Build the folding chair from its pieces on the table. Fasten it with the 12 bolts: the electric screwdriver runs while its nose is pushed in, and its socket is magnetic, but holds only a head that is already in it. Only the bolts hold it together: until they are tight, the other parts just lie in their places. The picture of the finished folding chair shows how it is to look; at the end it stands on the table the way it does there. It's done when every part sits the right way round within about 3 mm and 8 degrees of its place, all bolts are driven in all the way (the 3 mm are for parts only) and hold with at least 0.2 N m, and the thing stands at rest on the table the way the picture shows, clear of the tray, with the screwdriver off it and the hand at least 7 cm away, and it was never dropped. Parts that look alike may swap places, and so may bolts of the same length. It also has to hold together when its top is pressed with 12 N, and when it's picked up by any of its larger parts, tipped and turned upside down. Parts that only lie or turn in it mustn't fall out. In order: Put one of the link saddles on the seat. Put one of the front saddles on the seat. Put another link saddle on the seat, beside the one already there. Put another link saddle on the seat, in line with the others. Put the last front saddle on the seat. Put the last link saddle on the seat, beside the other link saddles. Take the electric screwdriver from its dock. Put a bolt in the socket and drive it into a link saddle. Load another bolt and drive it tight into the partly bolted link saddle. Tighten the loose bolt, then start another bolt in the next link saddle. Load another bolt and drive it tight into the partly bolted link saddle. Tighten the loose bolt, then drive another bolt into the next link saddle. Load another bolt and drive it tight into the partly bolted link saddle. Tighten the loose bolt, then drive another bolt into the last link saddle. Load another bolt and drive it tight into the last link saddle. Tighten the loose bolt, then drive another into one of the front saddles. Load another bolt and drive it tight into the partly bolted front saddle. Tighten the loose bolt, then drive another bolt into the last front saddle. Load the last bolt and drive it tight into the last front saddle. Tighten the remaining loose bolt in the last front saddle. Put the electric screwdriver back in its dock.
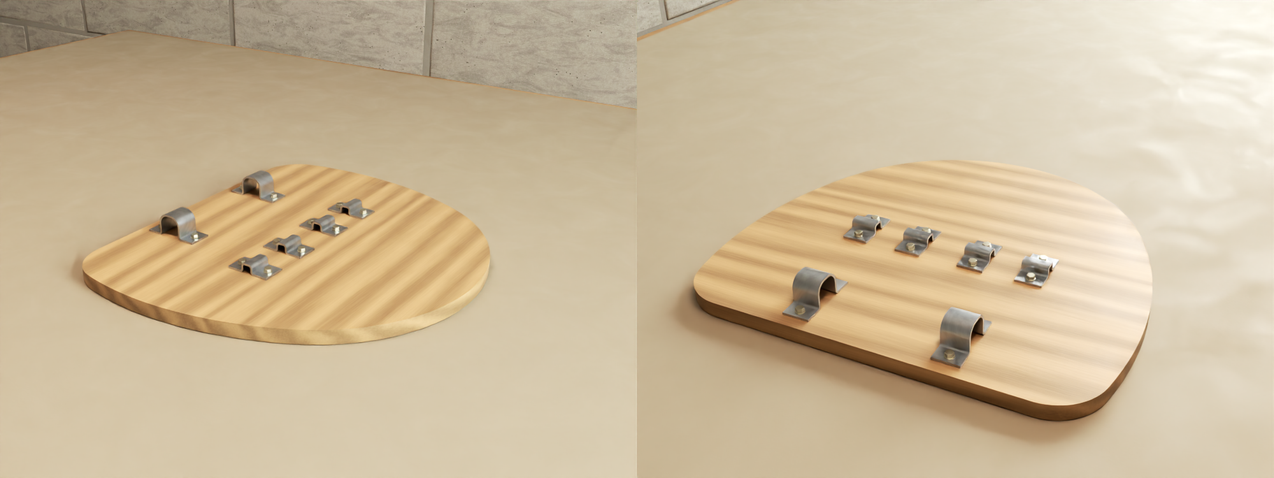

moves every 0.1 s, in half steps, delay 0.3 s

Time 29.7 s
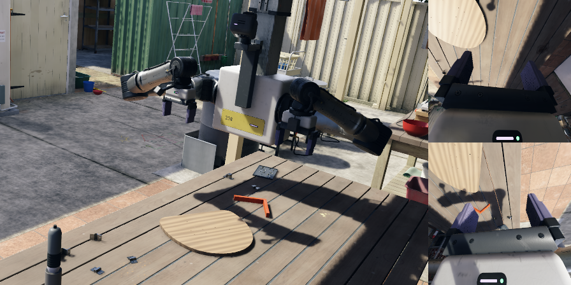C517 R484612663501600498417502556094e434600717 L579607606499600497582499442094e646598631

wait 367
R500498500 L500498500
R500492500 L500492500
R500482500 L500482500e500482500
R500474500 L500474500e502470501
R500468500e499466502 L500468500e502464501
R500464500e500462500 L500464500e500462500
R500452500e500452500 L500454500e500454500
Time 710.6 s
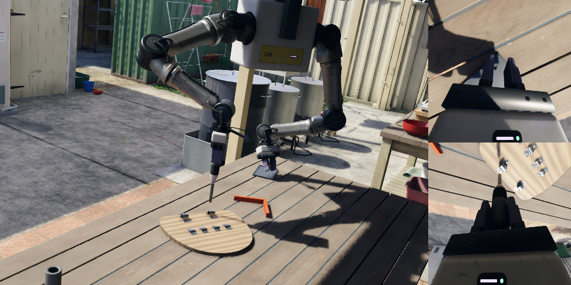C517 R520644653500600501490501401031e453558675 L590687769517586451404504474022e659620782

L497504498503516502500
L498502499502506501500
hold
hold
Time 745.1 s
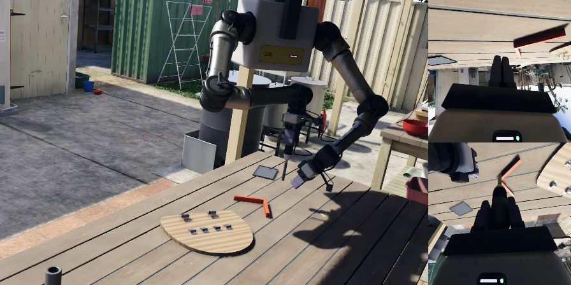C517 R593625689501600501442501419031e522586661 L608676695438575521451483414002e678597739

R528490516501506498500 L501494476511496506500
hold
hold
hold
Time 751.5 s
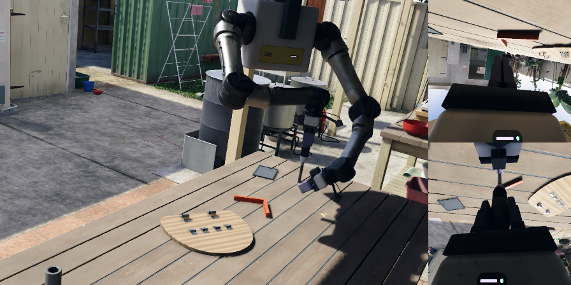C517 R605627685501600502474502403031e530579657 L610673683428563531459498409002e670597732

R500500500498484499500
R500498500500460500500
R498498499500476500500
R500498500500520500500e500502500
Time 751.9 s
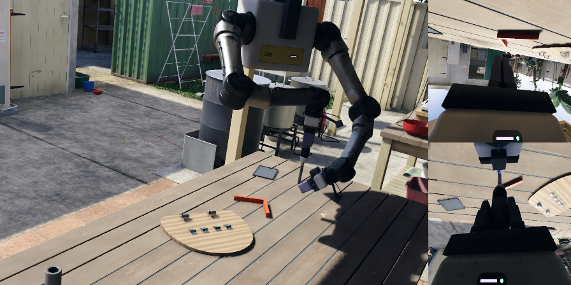C517 R605627685501600502478502402031e530579657 L610673683428563531459498409002e670597732

R500500500500550500500 L500500500500500500504
R500500500499560502500 L500500500
R500500500500530500500
R500500500500482500500
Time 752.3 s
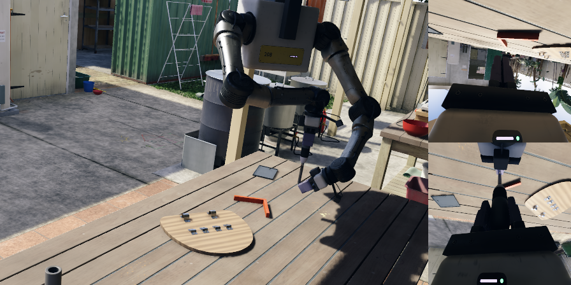C517 R605627685501600502472502404031e530579657 L610673683428563531459498409002e670597732

R501500498500464500500
hold
hold
hold
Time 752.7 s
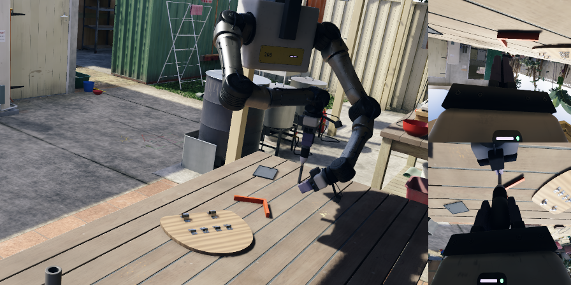C517 R605627685501600502472502404031e530579657 L610673683428563530459498409002e670597732

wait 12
L500500500500500500515
L500500500500500500510
hold
hold
hold
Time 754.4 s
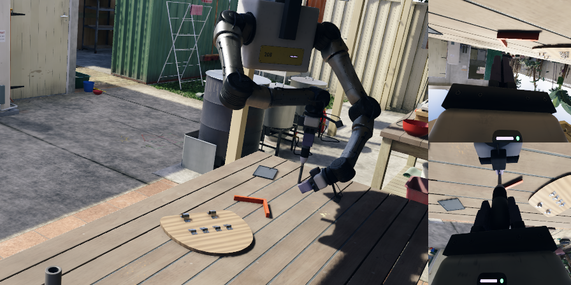C517 R605627685500600502473502404031e530579657 L610673683428563530459498409002e670597732

hold
R500494500 L504500498
R498488499 L512502494
R494484495500498500500 L523502493501500498500
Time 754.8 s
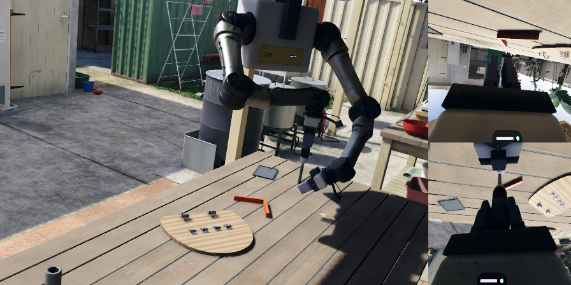C517 R605627685501600501473501404031e530579657 L610673683428563530459498409012e670597732

R483482489 L534504491502498497505
R462484481 L535506504508494493512
R440492469500498500500 L525510524517490488500
R424504462 L508512552528482483500
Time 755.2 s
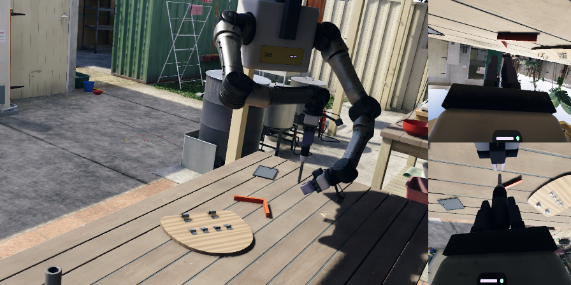C517 R603625684501600501474502403031e529578656 L615674681429563531460499409012e670597732

R414512457500496500500e405480493 L495514579537474475500e537494531
R410518454 L486514600542470469500
R405522450500496500500 L480514605544468466500
R403524449500496503500 L476516607544468466500
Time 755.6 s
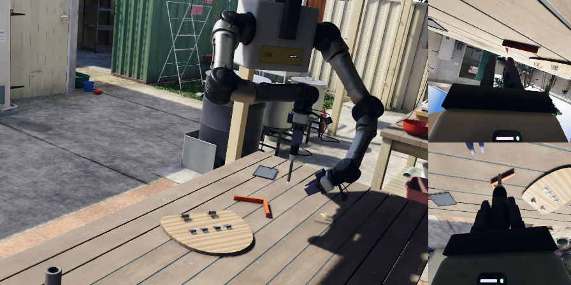C517 R588625677501600501476502403031e512575654 L618676692433566534473521406024e676596736

R403520449500496503500 L476516607544466466500e520498523
R403518449 L477514606541466463500
R403518449500496500500 L479512603539466462500
R403520449 L477512606539464459500
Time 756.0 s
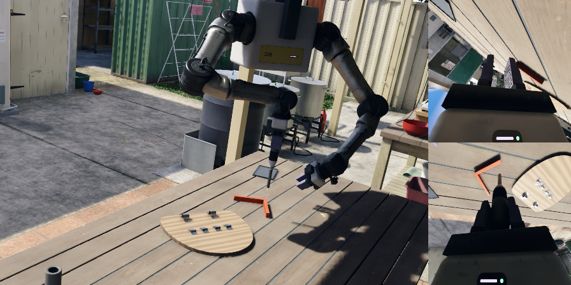C517 R568630666500600502479502402031e490570656 L613679716442571541505553415024e682596743

R406520448499496502500e425466528 L476512610537464458500e504508518
R408520449 L477510609534464458500
R406518448500496500500 L479510607533464457500
R405518450500496500500 L477508609534462456500
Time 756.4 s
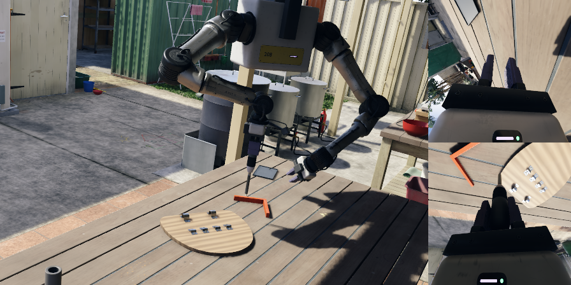C517 R547635655500600502482502402031e472564663 L609681739452574547542566438024e684597747

R404516451 L476504610532462454500e491520526
R404514451500496500500 L477502609528464453500
R403514449500496500500 L477500606526464452500
R408516452499496502500 L476504607525462451500
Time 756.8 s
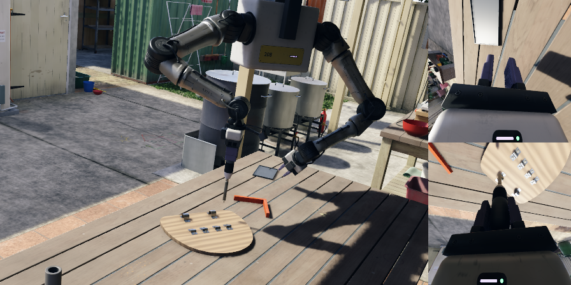C517 R527639645500600502484502401031e459558670 L604682764464576553576558470024e683601753

R422516460 L477510609522462451500
R440514469500498500500 L479516603520466455500
R459508478 L482522589517470458500e468532548
R475504486e497490500 L486524567513476467500
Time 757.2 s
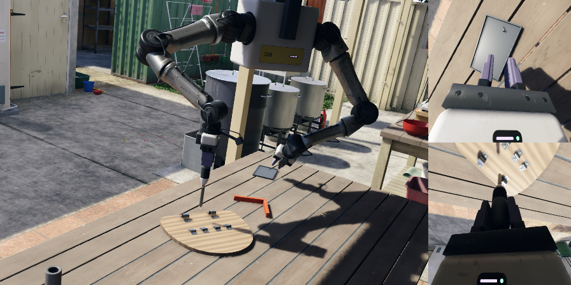C517 R507643635500600502487502401031e452554675 L598682787476577559596529501024e678607763

L490518546508484476500
R500498497 L496510525505490486500
L498504509
hold
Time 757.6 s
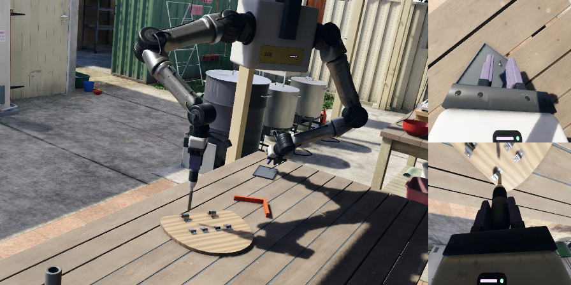C517 R501644632500600502487502401031e451552675 L595686802484576563598503520024e672613772

L501500498
hold
hold
hold
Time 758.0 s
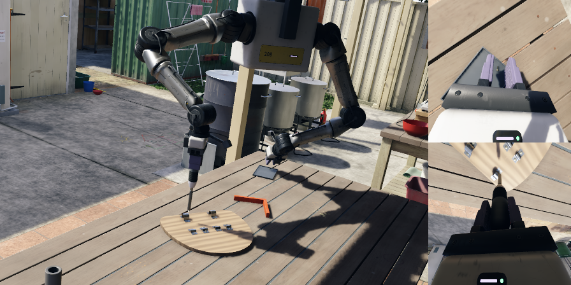C517 R501644632500600502487502401031e451552675 L594687804485576563597501522024e672613773

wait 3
L498500499500500500494
hold
L500502500
L501504498500502500500
L501508498500502500494
L500510500500502500500
L500510500500504500500
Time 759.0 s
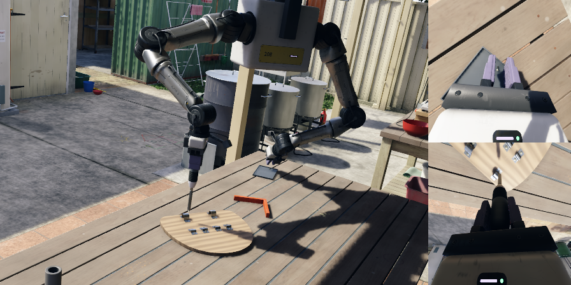C517 R501644632500600502487502401031e451552675 L595687804485576563598501522018e671613773

L500510500
L500510500500502500500
L500510500500502500500
L500510500500502500503
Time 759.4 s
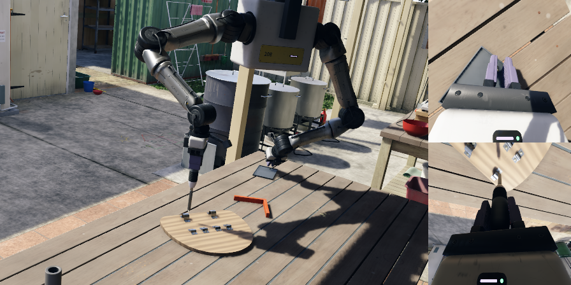C517 R501644632500600502487502401031e451552675 L595689803487576564598501520013e670614773

L500508500
L500506500
L500504500500500500495
hold
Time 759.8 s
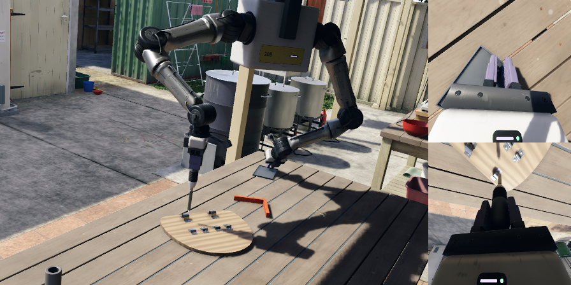C517 R501644632500600502487502401031e451552675 L595691804487576564598501519016e669614773

L500502500
L500504500500500500505
L500504500
L501504498
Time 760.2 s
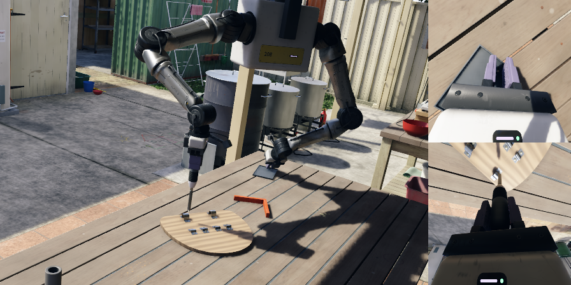C517 R501644632500600502487502401031e451552675 L595692804487576564598501519016e669615773

L501504498
hold
L501502498498500499497
hold
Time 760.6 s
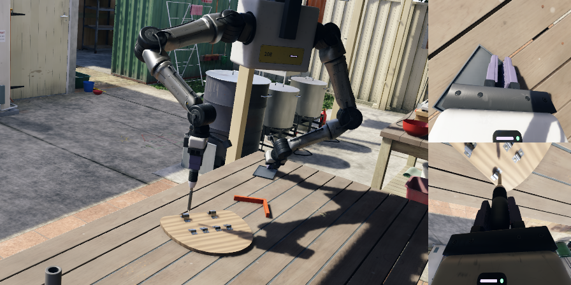C517 R501644632500600502487502401031e451552675 L595693804487576564598501519011e668615773

L501502498500500500497
hold
hold
R500498500 L501502498498500499497
hold
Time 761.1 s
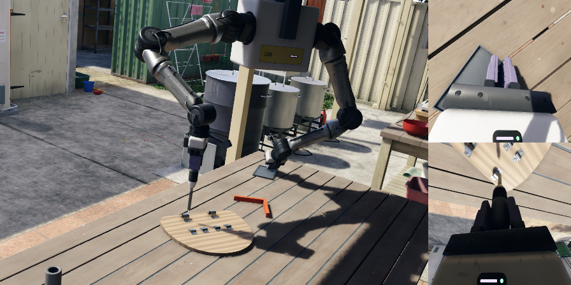C517 R501644632500600502487502401031e451552675 L595693804487576564598501519007e668615773

hold
hold
hold
hold
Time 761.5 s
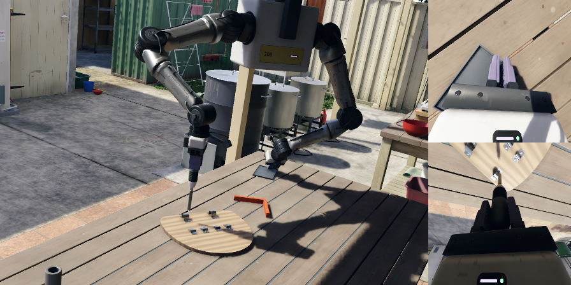C517 R501644632500600502487502401031e451552675 L595693804487576564598501519006e668615773

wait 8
L500502500
hold
L500498500
L500496500
L498494499
L498492496
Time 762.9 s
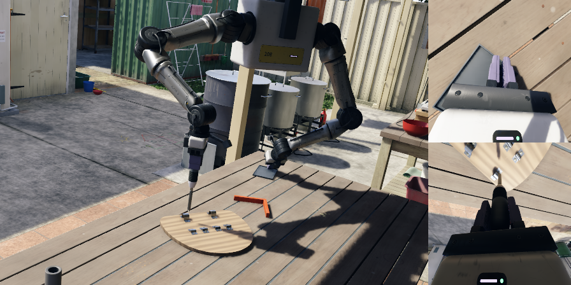C517 R501644632500600502487502401031e451552675 L595693804487576564598501518006e668615773

L496492492
L497492488
L495498486
L496506489
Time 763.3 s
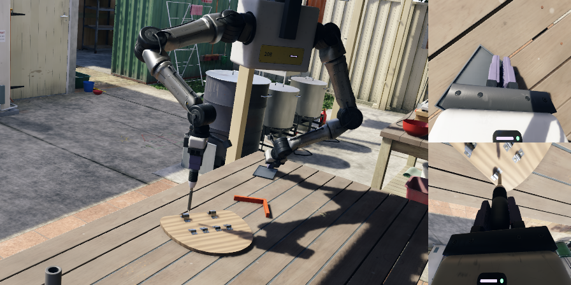C517 R501644632500600502487502401031e451552675 L595691803487576563598501519006e669614773

L499510494
L501508498e498502493
L501506498
L500506497500500500505
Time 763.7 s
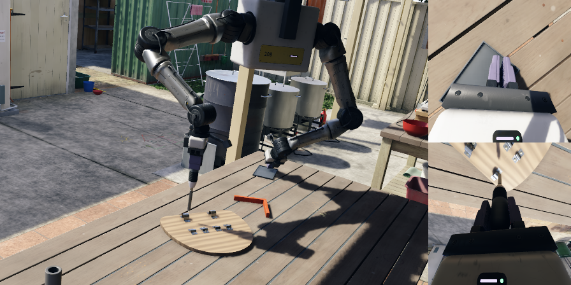C517 R501644632500600502487502401031e451552675 L594691801488576563598501519006e668615771

hold
hold
hold
hold
